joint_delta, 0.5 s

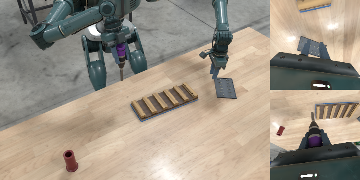R joints 83 37 -62 110 -107 101 -129, 487 -127 280, 38 10 -92, -26 97 0, 36. L joints 100 45 -119 76 -77 71 -82, 544 325 96, 1 -1 -100, -95 32 -1, 30. Torso joints 355. Base. Camera 1310 -412 949, -66 28 -70, 38 92 1

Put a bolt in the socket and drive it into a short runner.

R501499500500501501501464 L500501500501500499500500 B489581450
